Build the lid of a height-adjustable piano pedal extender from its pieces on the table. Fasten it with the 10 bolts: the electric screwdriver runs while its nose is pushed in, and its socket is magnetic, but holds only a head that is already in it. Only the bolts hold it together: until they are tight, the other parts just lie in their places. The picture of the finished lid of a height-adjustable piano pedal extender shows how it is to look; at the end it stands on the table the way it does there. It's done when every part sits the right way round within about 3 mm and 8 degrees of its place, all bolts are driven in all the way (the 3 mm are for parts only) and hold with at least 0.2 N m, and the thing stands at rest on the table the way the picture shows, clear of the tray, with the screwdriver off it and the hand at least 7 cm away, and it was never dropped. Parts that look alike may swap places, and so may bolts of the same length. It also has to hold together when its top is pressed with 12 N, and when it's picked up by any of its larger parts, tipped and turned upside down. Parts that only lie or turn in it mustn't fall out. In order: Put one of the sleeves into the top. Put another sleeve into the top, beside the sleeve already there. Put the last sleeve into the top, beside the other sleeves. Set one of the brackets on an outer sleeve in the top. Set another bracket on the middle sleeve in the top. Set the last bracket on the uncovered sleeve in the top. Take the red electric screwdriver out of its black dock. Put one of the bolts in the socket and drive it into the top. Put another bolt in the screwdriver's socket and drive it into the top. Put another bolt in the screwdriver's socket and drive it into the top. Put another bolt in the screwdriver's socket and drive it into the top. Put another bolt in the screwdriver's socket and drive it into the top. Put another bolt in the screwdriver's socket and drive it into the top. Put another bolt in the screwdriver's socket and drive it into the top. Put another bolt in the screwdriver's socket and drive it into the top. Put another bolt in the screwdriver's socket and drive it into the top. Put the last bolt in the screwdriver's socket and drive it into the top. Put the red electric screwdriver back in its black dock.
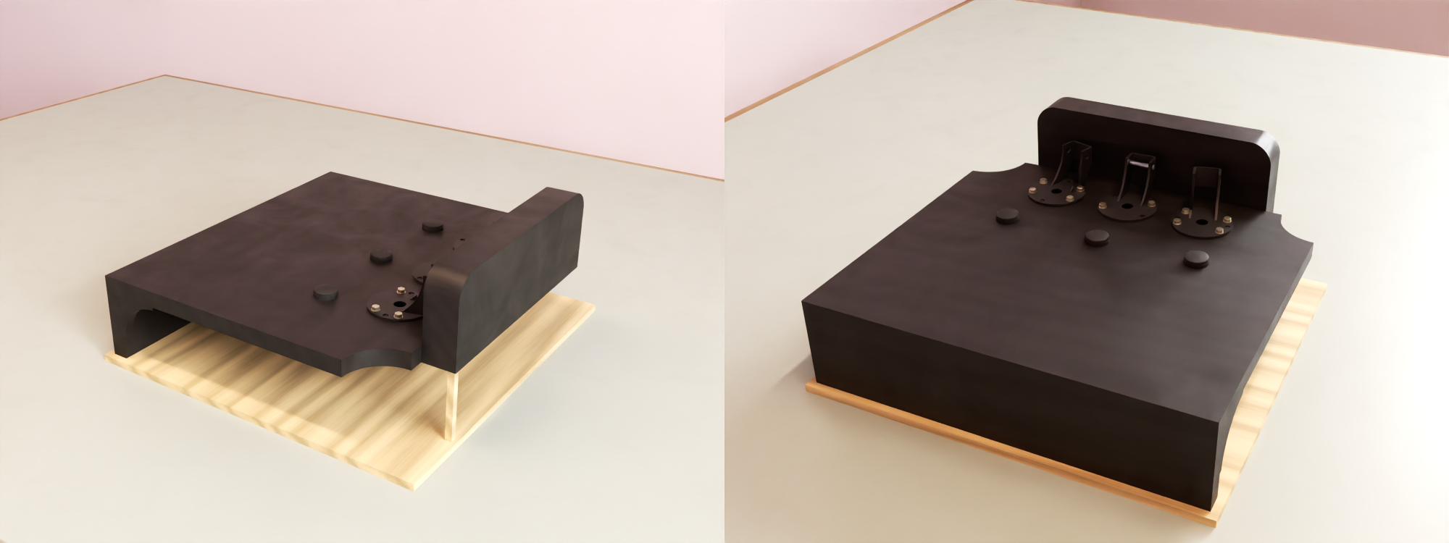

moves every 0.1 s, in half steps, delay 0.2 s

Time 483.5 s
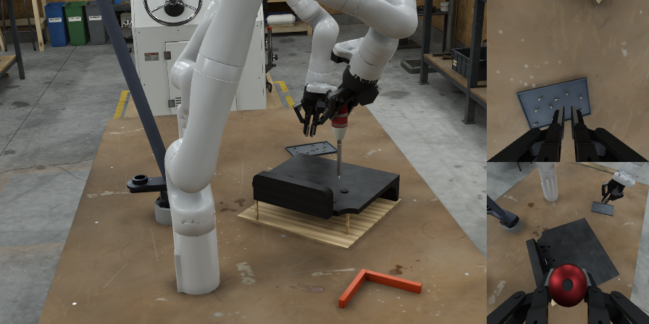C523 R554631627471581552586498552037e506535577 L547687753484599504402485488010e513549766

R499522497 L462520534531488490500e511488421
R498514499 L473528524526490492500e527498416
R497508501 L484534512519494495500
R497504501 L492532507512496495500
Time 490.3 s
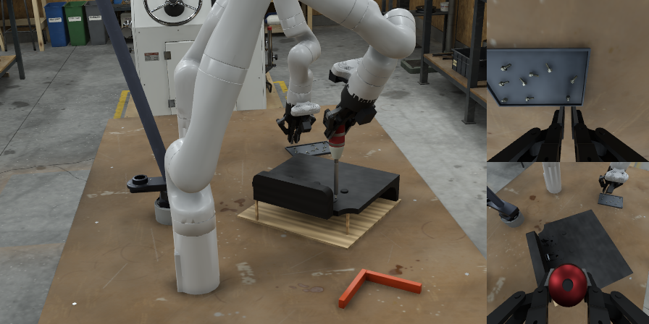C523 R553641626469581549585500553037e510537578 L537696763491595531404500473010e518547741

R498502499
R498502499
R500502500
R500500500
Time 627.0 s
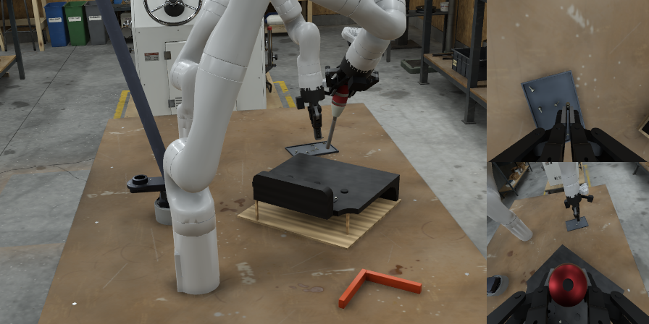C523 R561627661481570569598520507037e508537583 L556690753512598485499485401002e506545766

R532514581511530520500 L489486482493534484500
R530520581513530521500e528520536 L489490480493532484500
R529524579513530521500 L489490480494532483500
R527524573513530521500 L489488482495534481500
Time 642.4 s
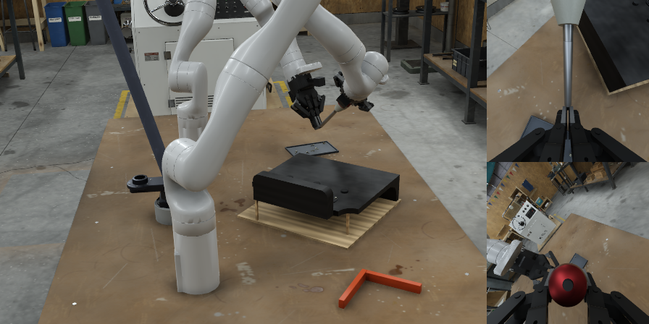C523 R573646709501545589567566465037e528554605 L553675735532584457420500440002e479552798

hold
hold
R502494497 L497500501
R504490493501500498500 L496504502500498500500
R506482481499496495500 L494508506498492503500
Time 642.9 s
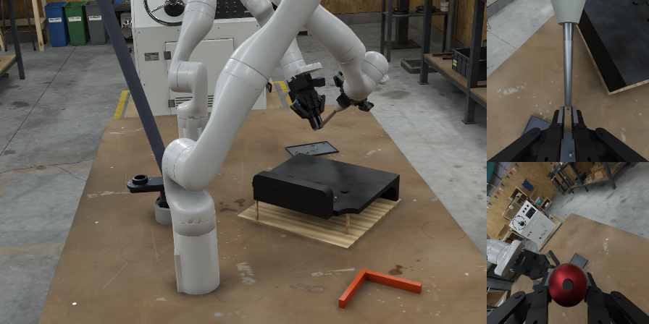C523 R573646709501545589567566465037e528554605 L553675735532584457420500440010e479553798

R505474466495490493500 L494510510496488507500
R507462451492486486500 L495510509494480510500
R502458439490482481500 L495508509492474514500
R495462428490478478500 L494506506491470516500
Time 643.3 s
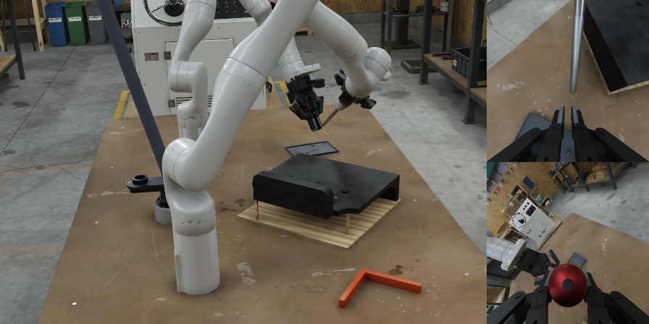C523 R574643705500547588570563467037e527551602 L552677736532584457423497436010e479553798

R493466420488474477500 L496506507492468518500
R487468419487472479500 L497506505492468518500
R484472419487472479500 L499504506491468516500
R478476421490472478500 L497504505491468516500
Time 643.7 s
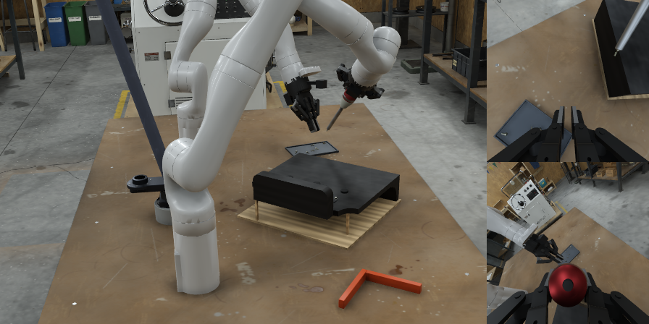C523 R573635690494554584583549474037e521545595 L551678738531585459440484422010e480551795

R477480420490472478500 L497504505491468516500
R473482418490472481500 L500504504491468516500
R471484417490470481500 L497506505490468517500
R472484415490468481500 L497504505491468516500
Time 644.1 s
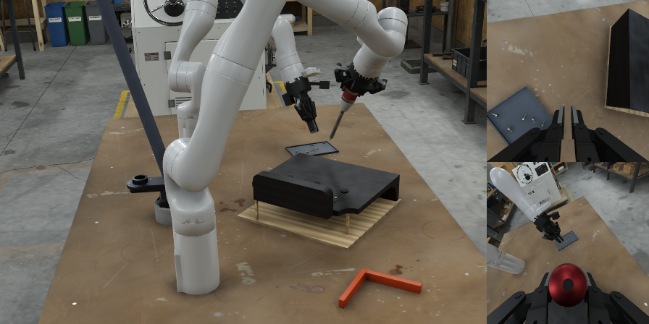C523 R569630673488563577594532488037e515540588 L551679739531586460463473411010e482549792

R470486416491468483500 L498504508493468517500
R468488415491468483500 L496504507493468517500
R466490414493468484500 L496504507491466516500
R464494413493468484500 L497506505491466516500
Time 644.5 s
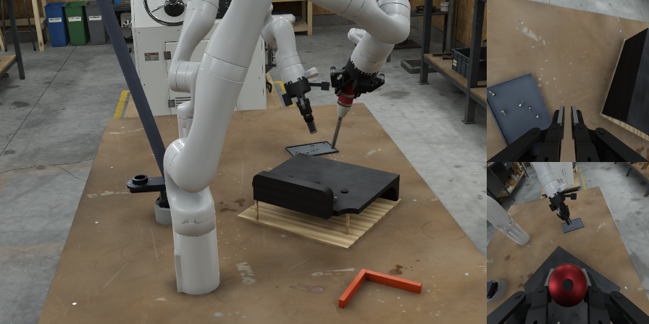C523 R563626655482570569598518508037e509537582 L550680740530588462489463408010e484547788

R464500413493466484500 L500506504491468516500
R466510418494466487500 L501506507494468515500
R472520424494466487500 L500504509494466515500
R477534439494470490500 L499504506491466516500
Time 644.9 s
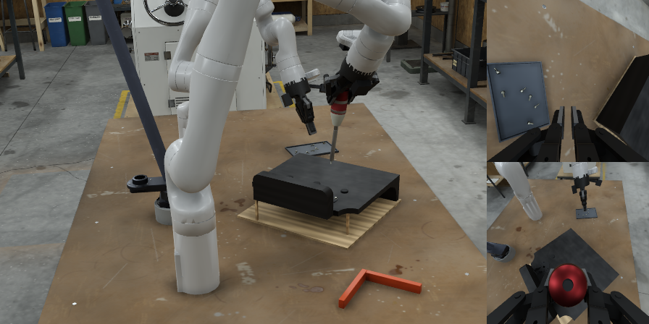C523 R555625637476576560595507530037e503534577 L550682741528588463516457411010e486546785

R484542456495476493500 L497506505492466514500
R490544473496484495500 L499506506494466515500
R494538490499492497500 L498506503494468515500
R499528497 L500504504492468514500
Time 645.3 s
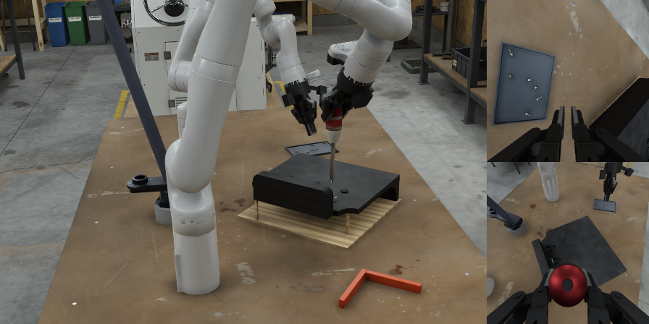C523 R551632624470581551587501549037e503534575 L550683743528589465543456421010e488544781

R498520499 L498506503492466514500
R499510497 L497506505492466514500
R500506500 L497506505492466514500
L499506506494466515500
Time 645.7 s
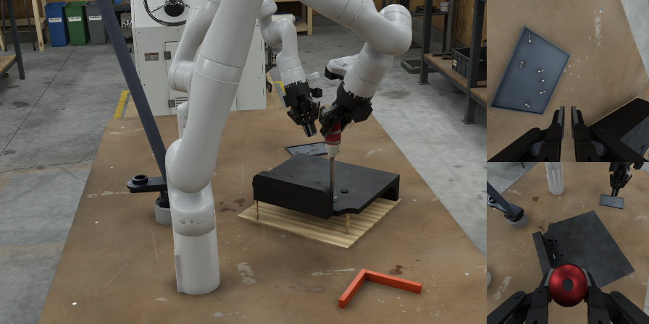C523 R550639622470581550585500552037e506535575 L549684744527590467565458437010e490543777

L499506506494466515500
L499504506493466512500
L501504505493466512500
L500506504494466515500
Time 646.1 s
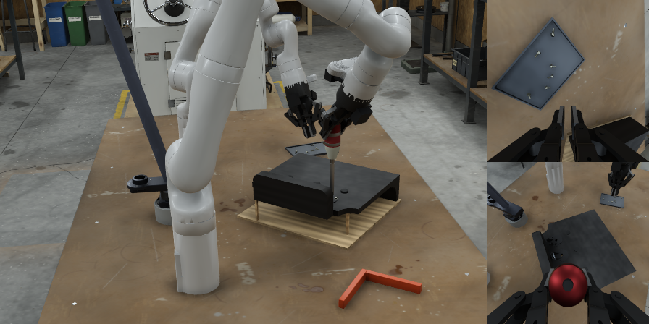C523 R550640622470581549585500552037e507535575 L549685745525591468583463459010e493542774

L500506504494466515500
L500506504493466512500
L501506503493466512500
L498508503495466513500
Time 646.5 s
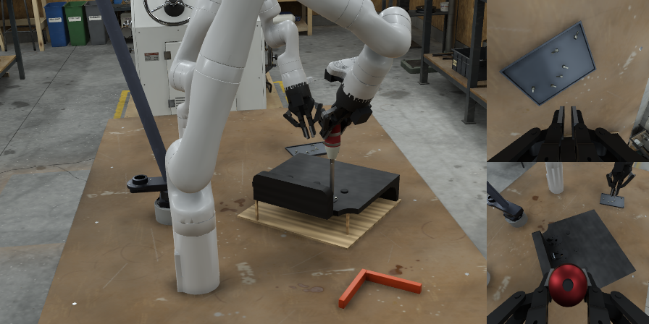C523 R550640622470581549585500552037e507535575 L549686746524592470594470484010e496542770

L500508504495466513500
L498506503493466512500
L498506503493466512500
L496508502495464513500
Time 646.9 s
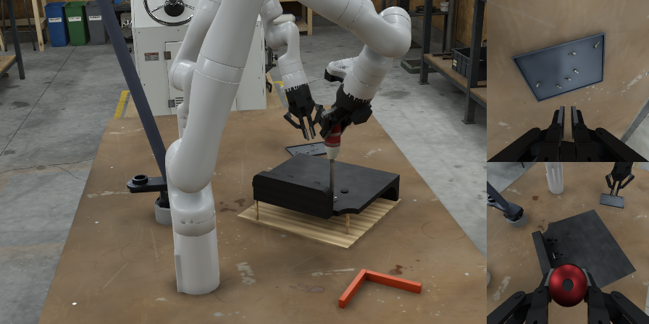C523 R550640622470581549585500552037e506535575 L549688747523593472597479510010e499542767

L498508503496464511500
L499506502494466510500
L499506502494466510500
L500510500496468511500
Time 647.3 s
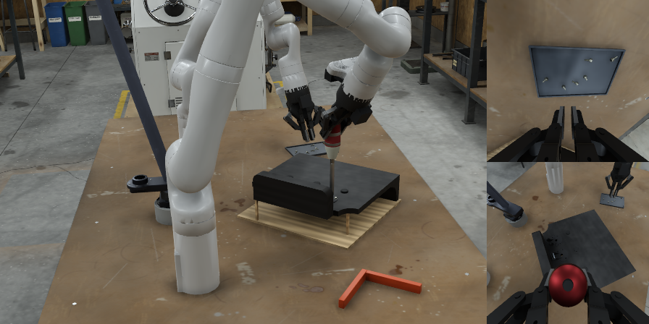C523 R550640622470581549585500552037e507535575 L548690748522594473592489536010e501542763

L498512499496470511500
L499516502496476507500
L499520502497484505500
L500520500
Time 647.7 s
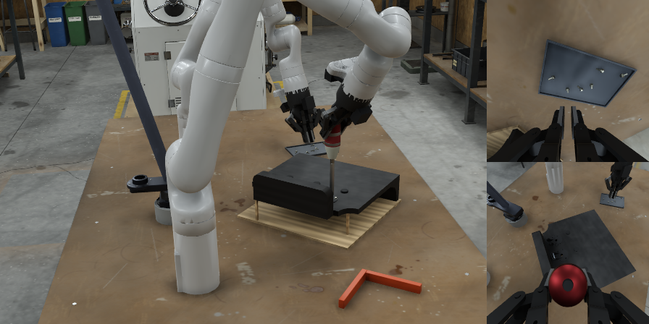C523 R550640622470581549585500552037e507535575 L548691748521595475582497558010e505542761

L501516498
L500512500
L500508500
hold
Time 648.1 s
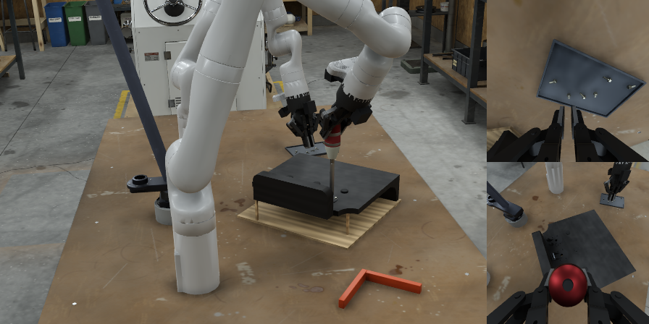C523 R550640622470581550585500552037e507535575 L548695748520595475577500564010e508545763

hold
hold
hold
hold
hold
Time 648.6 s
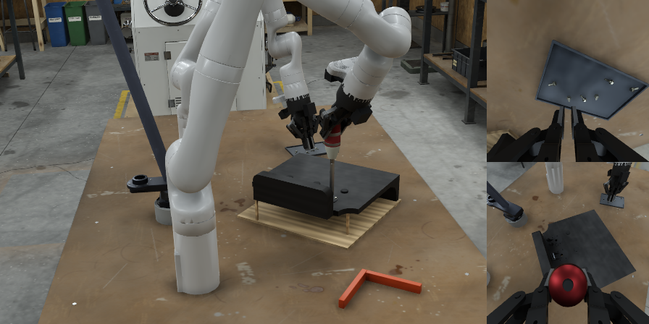C523 R550640622470581550585500552037e507535575 L548697748520595475577500563010e509546764

hold
hold
hold
hold
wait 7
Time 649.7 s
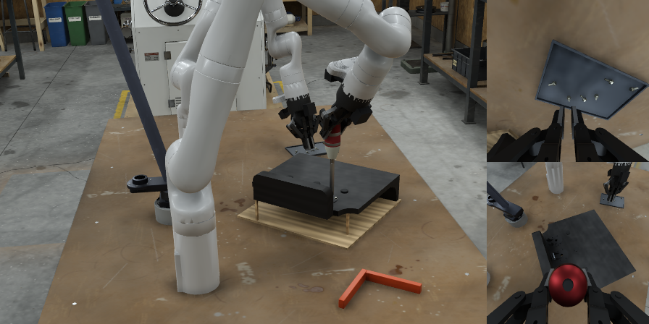C523 R550640622470581550585500552037e507535575 L548696748520595475577500563010e509546764

hold
hold
hold
hold
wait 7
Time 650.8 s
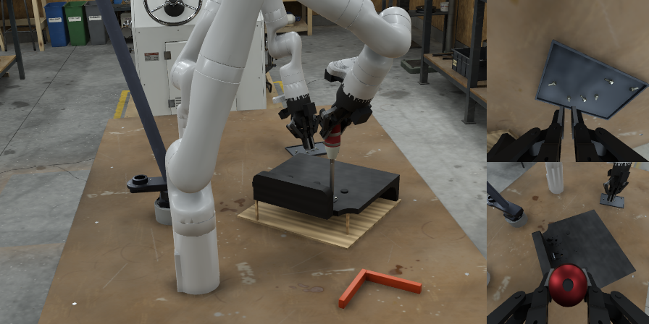C523 R550640622470581550585500552037e507535575 L548696748520595475577500563010e509546764

hold
hold
hold
hold
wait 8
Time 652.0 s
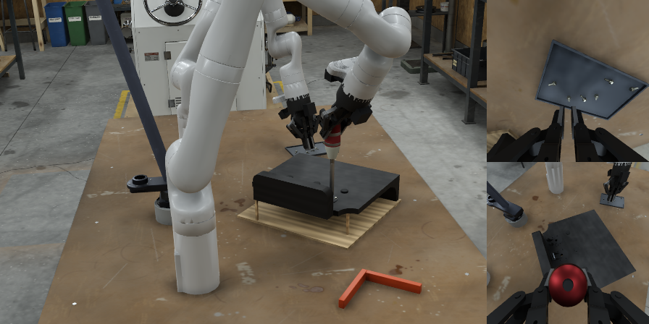C523 R550640622470581550585500552037e507535575 L548696748520595475577500563010e509546764

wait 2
R500500500
R499502497
R499504497
R501504498
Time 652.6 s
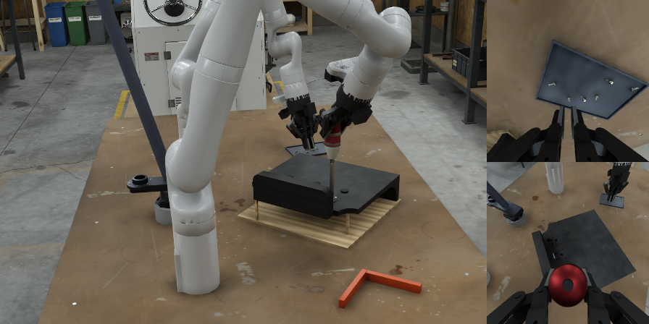C523 R550640622470581550585500552037e507535575 L548696748520595475577500563010e509546764

R503504499
R501502498
R498502499
R498502499
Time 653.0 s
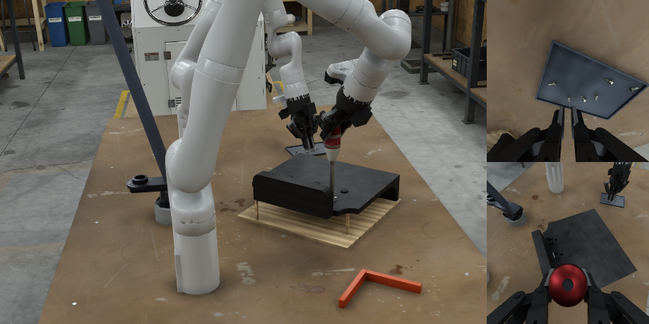C523 R550641622470581550585500552037e507535575 L548696748520595475577500563010e509546764

R500502500
R501502498
R501504498
hold
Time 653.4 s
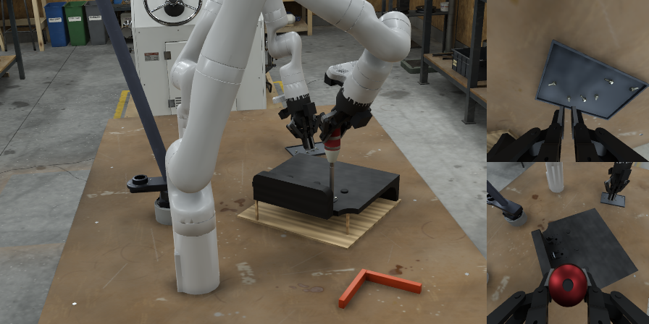C523 R550642622470581550585500552037e507535575 L548696748520595475577500563010e509546764

hold
R500498500
hold
hold
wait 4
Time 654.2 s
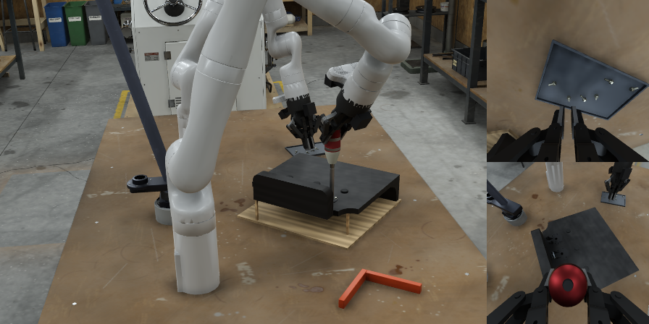C523 R550642622470581550585500552037e508535575 L548696748520595475577500563010e509546764

hold
R500500500
R500502500
R502504501
R502504501
R500506500
R500510500
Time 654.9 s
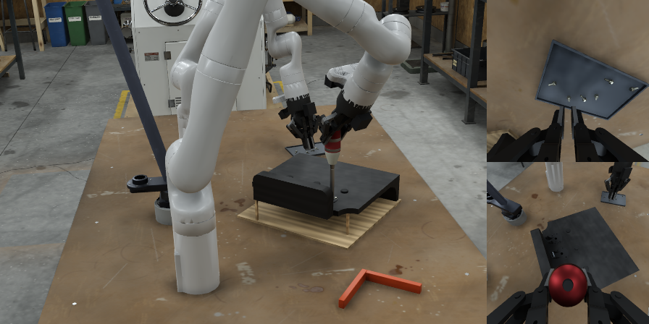C523 R550643622469581549585500552037e508536575 L548696748520595475577500563010e509546764

R500510500500500500500
R499510502
R497510501e501502510
hold
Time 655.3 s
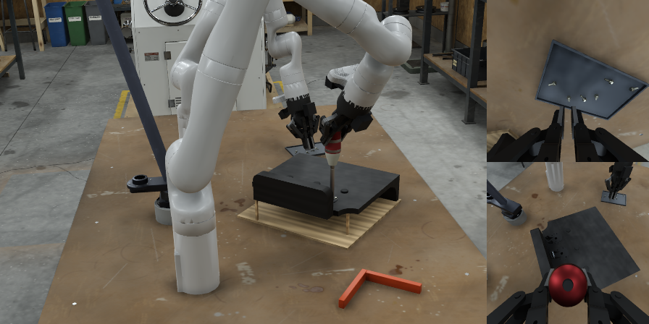C523 R550644622469581549585501552037e509536575 L548696748520595475577500563010e509546764

hold
R499508502
hold
R498510499500500500500
